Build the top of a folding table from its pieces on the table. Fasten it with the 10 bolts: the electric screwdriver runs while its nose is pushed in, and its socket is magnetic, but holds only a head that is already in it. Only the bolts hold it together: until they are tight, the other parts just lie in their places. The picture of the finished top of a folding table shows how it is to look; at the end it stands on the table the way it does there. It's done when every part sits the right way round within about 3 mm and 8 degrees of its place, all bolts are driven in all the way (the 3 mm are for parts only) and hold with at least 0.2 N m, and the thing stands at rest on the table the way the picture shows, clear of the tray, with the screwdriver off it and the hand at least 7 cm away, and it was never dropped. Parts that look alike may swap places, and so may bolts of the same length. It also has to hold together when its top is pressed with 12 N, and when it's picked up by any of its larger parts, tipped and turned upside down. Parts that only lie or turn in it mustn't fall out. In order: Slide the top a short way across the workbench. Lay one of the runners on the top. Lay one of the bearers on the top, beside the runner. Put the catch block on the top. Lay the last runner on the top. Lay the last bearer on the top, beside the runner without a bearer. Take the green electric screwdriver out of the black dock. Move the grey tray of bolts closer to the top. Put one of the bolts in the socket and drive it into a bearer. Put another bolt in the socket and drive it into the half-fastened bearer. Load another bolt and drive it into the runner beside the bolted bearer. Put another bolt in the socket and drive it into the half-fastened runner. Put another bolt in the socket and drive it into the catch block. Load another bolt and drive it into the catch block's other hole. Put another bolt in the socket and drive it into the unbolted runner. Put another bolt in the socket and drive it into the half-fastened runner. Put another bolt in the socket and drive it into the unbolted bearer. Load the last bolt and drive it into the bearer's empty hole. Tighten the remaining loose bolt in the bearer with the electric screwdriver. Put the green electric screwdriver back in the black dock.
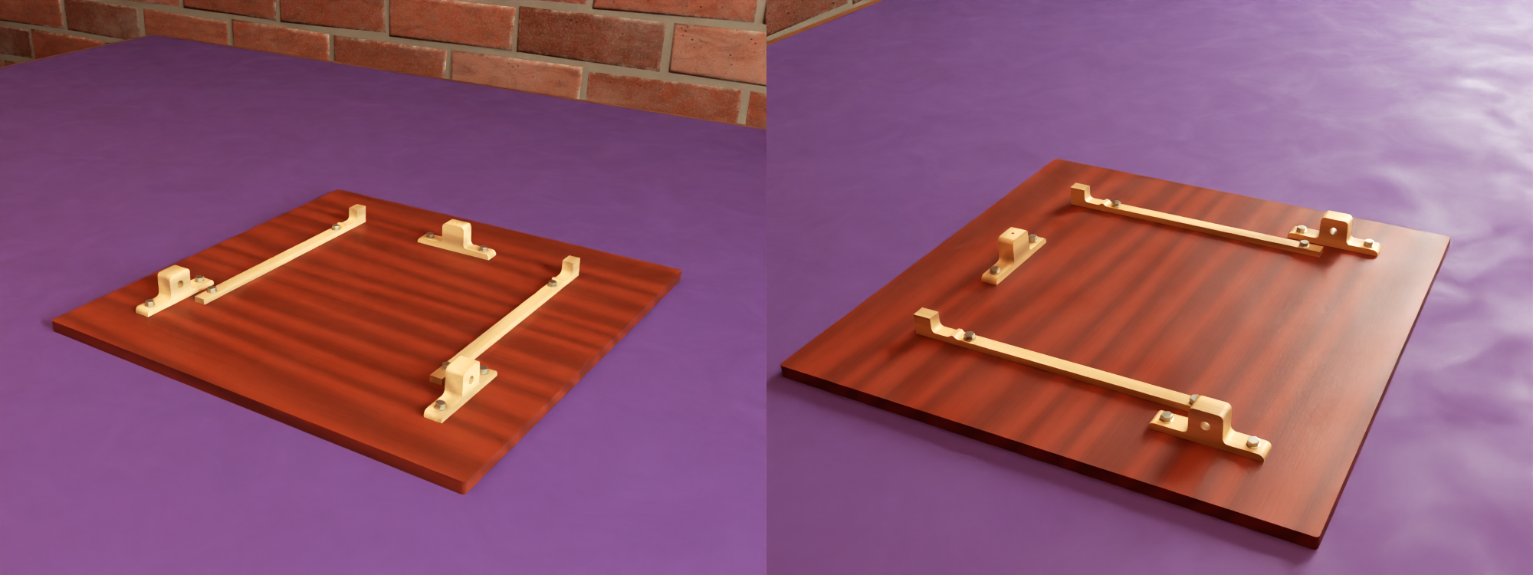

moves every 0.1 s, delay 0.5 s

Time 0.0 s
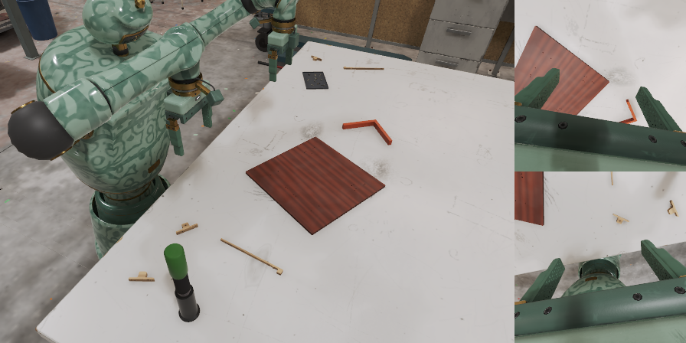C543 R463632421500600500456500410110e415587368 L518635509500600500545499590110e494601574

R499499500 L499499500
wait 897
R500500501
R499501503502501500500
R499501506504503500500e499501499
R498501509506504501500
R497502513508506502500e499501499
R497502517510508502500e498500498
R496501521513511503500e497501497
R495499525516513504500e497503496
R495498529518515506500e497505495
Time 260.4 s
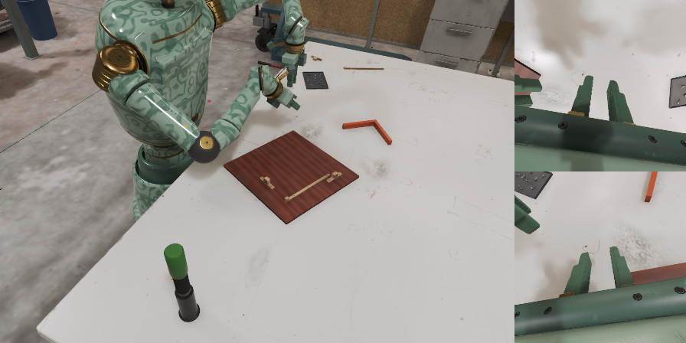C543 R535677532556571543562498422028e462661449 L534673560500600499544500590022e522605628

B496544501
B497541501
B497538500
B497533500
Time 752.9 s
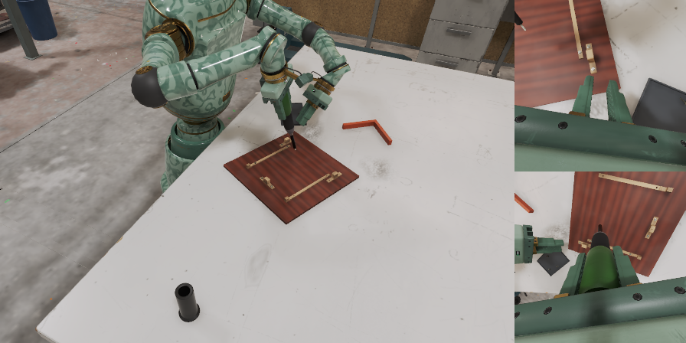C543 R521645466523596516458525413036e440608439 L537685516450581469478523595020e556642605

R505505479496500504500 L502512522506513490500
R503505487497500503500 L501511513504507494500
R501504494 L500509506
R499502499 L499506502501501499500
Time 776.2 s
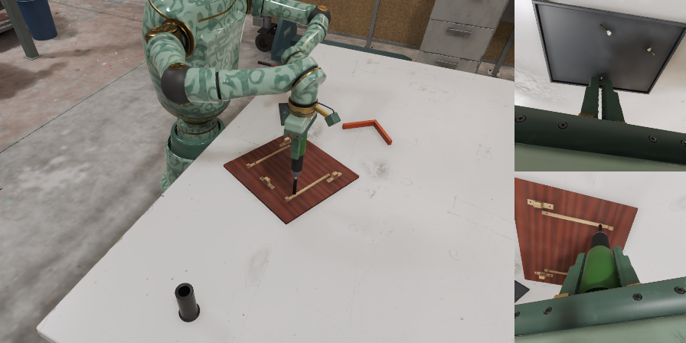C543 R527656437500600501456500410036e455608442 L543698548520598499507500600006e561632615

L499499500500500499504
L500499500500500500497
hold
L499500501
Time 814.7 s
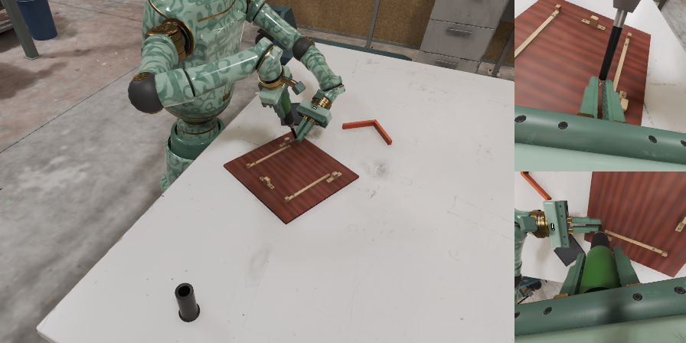C543 R520649478529590533462543418036e436612438 L533687492443553437425499566008e546655597

R500494498 L503494507498502497500
R502492496499499501500 L504493510495505493500
R507491493497499502500 L503493513492511487500
R514492490495500504500 L503494516489516480500
R522495487493500506500 L502496518484521474500
R529498485492500507500 L500499519481526469500
R534497483490500508500 L498501519480530466500
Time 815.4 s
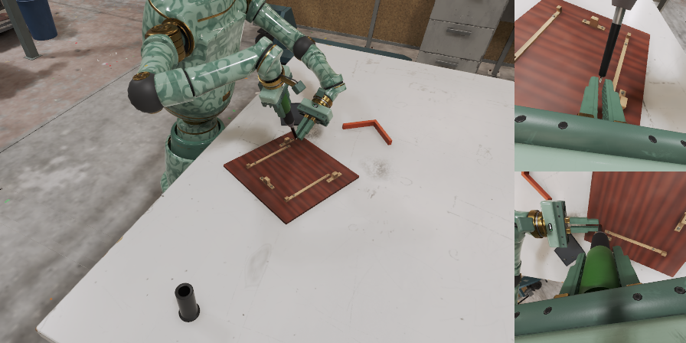C543 R520648477529590533462543418036e436611438 L534685493444553437426501567008e547655598

R536498482489500508500 L498501519481532466500
R538498481489500508500 L498501520481534466500
R536499482489500508500 L498502519482534467500
R532500484490500507500 L498502519482535468500
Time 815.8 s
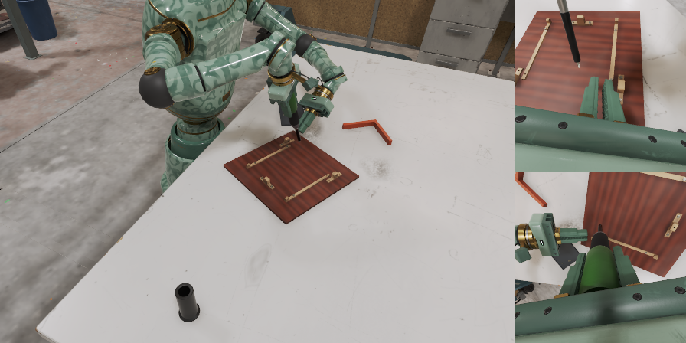C543 R526646473523593528460535415036e445608439 L535683499446558439447532578008e549655603

R526502487492500505500 L497501519483537469500
R519504491494500504500 L497501519484538470500
R512505494496500502500 L497501519485539470500
R506504497497500501500 L497501519485540471500e499504507
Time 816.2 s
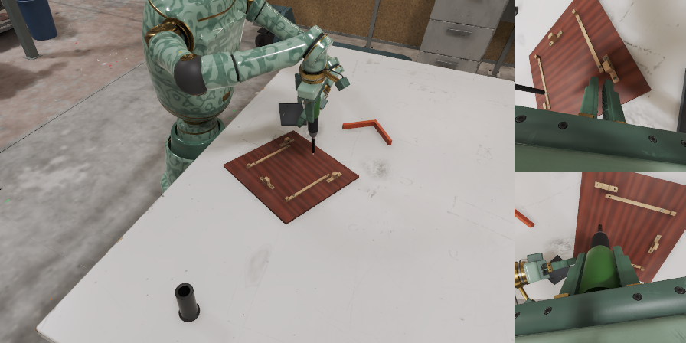C543 R541646465510599514457517411036e465603447 L535684507451568445510567574008e550656608

R501503499 L497501519486540473500
L497501519487541474500
L497501519488542474500
L498501520489543475500
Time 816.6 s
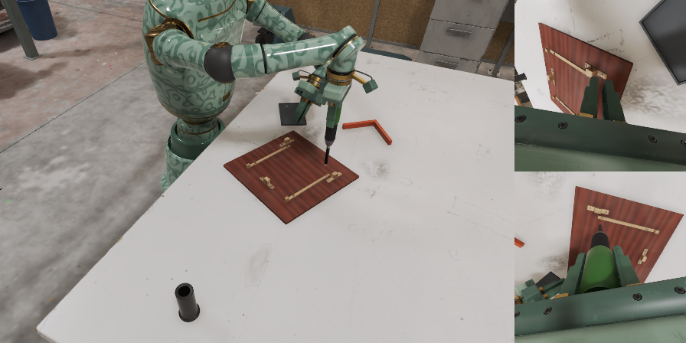C543 R553647460500600502456502410036e481602457 L534685515456576452571562534008e550657612

L498501520490544476500e500502506
L498500519490545477500
L498500519491546478500
L498500519493546480500
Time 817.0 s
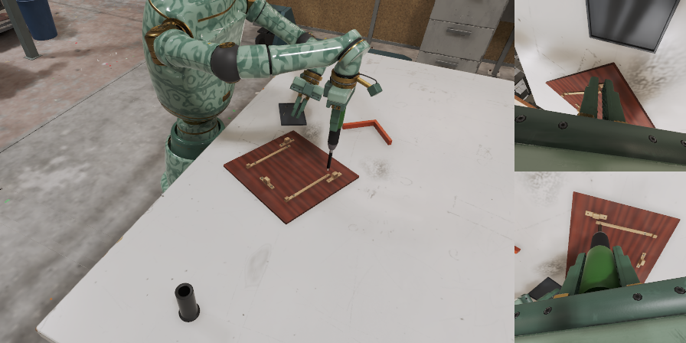C543 R555649459499600500456500410036e483603459 L533686523463583459592528472008e550658616

L498501519493546481500e499501504
L498501519494547482500
L498500520495548482500
L498500519496548483500e500502504
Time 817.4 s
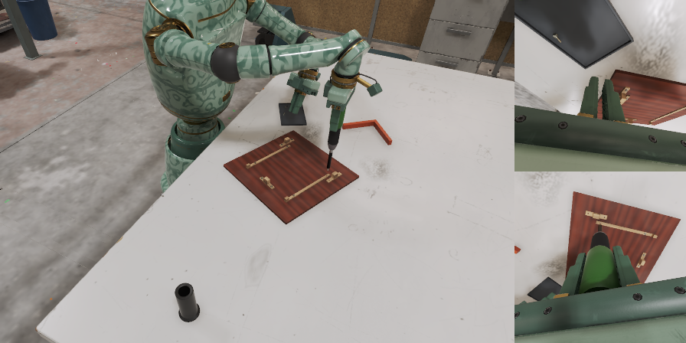C543 R555649459499600500456500410036e483603459 L533686531470590467558489419008e550659619

L498500519497548485500
L498500520498549486500
L498500520499549487500e499501504
L498500520500550488500
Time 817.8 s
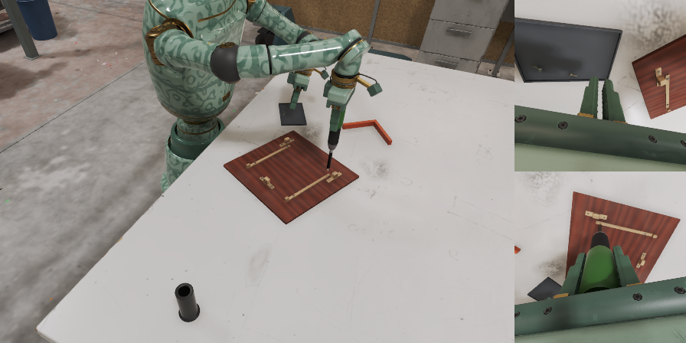C543 R555649459499600500456500410036e483603459 L532687539477594476488473405008e550659621

L498500519501550489500
L498501519502549491500e504493505
L498502518503546492500e507488507
L498505516503541494500
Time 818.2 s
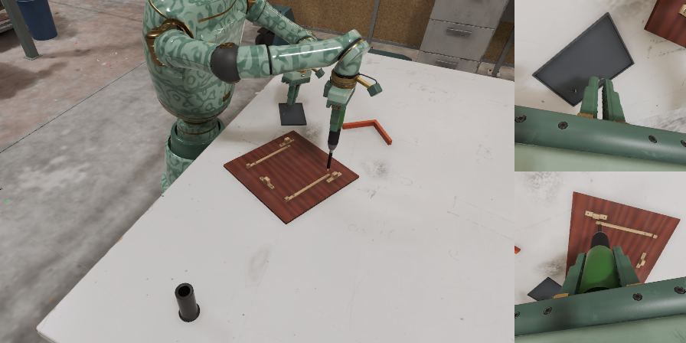C543 R555649459499600500456500410036e483603459 L532687548485598485423479440008e550659623

L499508513503532496500e500499506
L499511509502522497500
L499511505501513498500e498504504
L499510503501506499500
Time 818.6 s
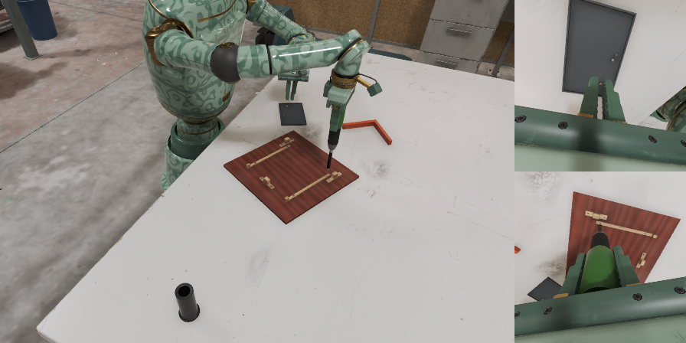C543 R555649459499600500456500410036e483603459 L531687556493600493400494507008e551658625

L500507501
hold
hold
hold
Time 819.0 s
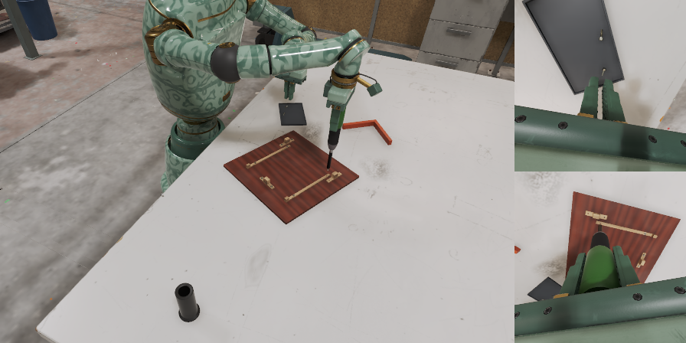C543 R555649459499600500456500410036e483603459 L531690561499600499416500554008e551658628

hold
hold
hold
hold
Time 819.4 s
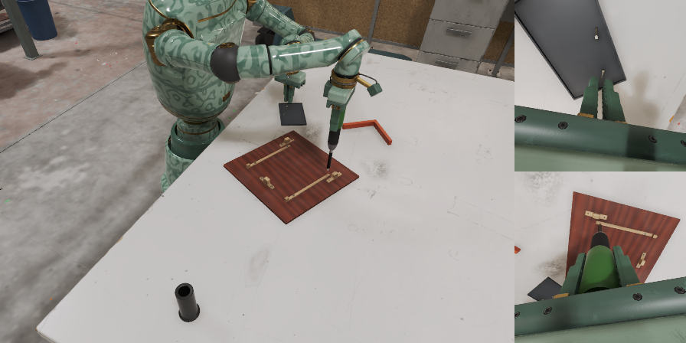C543 R555649459499600500456500410036e483603459 L531694562500600500419500558008e550659629

hold
hold
hold
hold
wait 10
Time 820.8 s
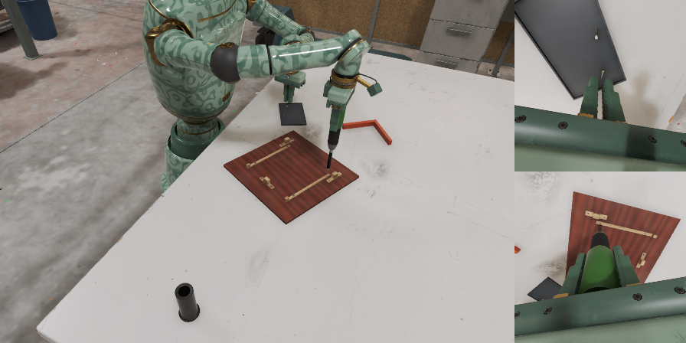C543 R555649459499600500456500410036e483603459 L531694562500600500419500558008e550659629

hold
hold
hold
hold
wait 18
